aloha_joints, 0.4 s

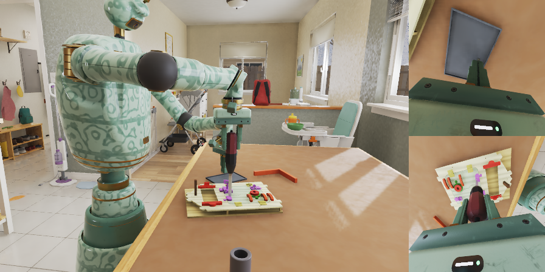R joints 91 34 -90 96 118 -105 -10, 496 -147 204, 0 1 -100, -96 -27 0, 34. L joints 39 15 -47 89 77 -126 134, 457 107 34, 0 0 -100, -70 72 0, 2. Torso joints 339. Base. Camera 536 -992 410, -15 97 -20, 99 15 0
[0.686, 0.259, -0.818, 1.549, 1.352, -2.194, 2.342, 0.02, 1.588, 0.585, -1.578, 1.669, 2.064, -1.827, -0.179, 0.31, 0.339, 0.000, 0.000, 0.000]

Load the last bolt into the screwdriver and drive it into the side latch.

[0.704, 0.262, -0.815, 1.574, 1.409, -2.255, 2.393, 0.00, 1.579, 0.585, -1.579, 1.667, 2.054, -1.820, -0.184, 0.22, 0.339, 0.000, 0.000, 0.000]
